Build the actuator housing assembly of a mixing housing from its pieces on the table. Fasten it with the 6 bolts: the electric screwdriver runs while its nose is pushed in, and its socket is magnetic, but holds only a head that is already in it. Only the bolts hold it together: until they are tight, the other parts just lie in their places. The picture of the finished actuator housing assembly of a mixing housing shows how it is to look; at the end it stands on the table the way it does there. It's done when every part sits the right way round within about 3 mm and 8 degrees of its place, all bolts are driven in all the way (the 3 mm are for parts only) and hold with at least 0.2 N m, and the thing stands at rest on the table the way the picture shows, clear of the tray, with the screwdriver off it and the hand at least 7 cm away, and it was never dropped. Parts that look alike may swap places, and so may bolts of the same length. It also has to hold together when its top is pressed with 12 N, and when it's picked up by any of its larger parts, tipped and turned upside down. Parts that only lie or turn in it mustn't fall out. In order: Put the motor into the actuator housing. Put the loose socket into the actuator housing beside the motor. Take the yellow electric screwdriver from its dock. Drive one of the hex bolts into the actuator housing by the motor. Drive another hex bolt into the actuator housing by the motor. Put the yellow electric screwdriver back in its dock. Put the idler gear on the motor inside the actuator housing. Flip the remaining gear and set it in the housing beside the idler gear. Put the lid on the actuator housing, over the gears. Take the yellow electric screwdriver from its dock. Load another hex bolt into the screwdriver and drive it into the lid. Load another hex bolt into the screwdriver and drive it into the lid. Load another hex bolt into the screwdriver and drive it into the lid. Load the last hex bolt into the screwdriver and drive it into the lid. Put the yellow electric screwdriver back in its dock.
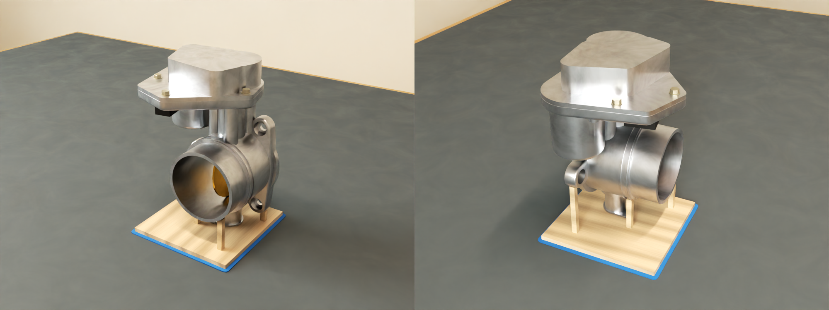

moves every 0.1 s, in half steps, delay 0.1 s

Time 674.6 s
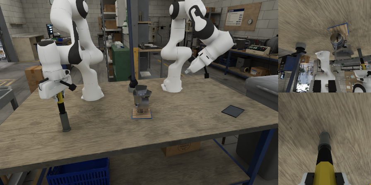C524 R392588443501600500477500403030e389473543 L569564486435571527462500408011e582473577

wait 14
R498500500500500502516
hold
hold
hold
hold
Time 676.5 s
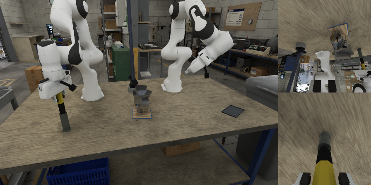C524 R392588443500600500477500403046e389473543 L569564486435571527462500408011e582473577

hold
hold
R500494500
R500486500
R500472500e474502521
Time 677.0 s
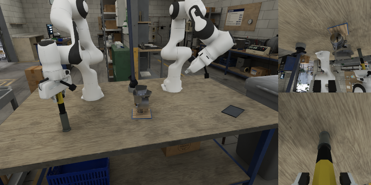C524 R392587443500600500477500403046e388473544 L569564486435571527462500408011e582473577

R500460500
R498452500
R500454500
R500462500
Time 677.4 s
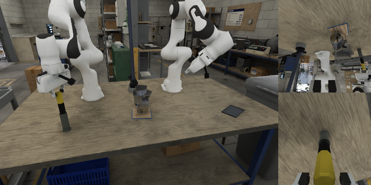C524 R392579443500600500478500403046e383474549 L569564486435571527462500408011e582473577

R502476500
R500488500
hold
hold
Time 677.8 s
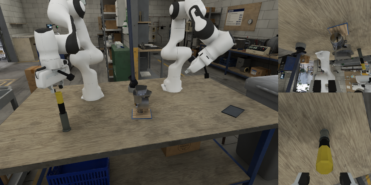C524 R392574443500600500477500403046e381474552 L569564486435571527462500408011e582473577

hold
hold
hold
hold
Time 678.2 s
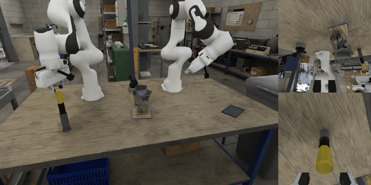C524 R392574443500600500477500403046e381474552 L569564486435571527462500408011e582473577

hold
hold
hold
hold
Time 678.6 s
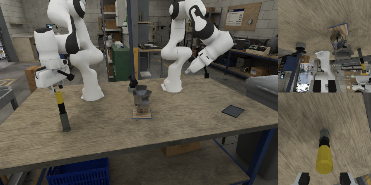C524 R392574443500600500477500403046e381474552 L569564486435571527462500408011e582473577

done
